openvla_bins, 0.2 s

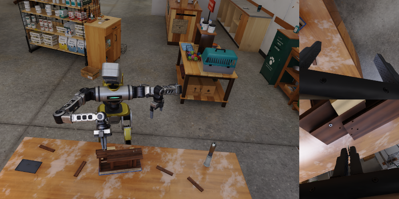R -302 320 1451, 10 99 -1, 99 -10 -8, 6. L 51 103 1652, -7 81 59, 62 -43 66, 110. Base. Camera 1346, 8 -81 -58

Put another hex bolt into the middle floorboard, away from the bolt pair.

146 129 131 121 92 131 0 128 128 128 128 128 128 255 128 128 128
